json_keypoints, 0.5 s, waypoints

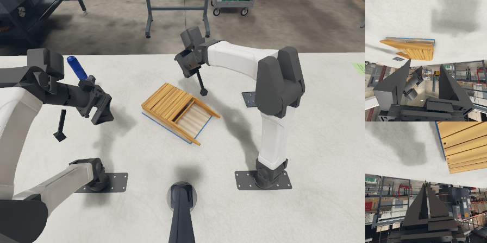R 501 -28 873, 61 34 -72, -60 79 -13, 6. L 247 256 940, 45 -48 -75, 76 65 4, 70. Camera -90 -1 1392, 55 -1 -84, -2 -100 0
{"right": {"points": [428.6, -68.6, 958.8, 509.1, -37.8, 874.3, 493.8, -17.4, 871.1]}, "left": {"points": [193.1, 313.7, 1030.9, 281.0, 285.3, 942.1, 212.9, 226.7, 938.9]}}

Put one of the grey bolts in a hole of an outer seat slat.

{"right": {"points": [414.2, -17.7, 955.3, 496.1, 34.4, 884.1, 483.4, 49.9, 883.6]}, "left": {"points": [193.1, 313.7, 1031.0, 281.1, 285.3, 942.3, 212.9, 226.7, 939.0]}}
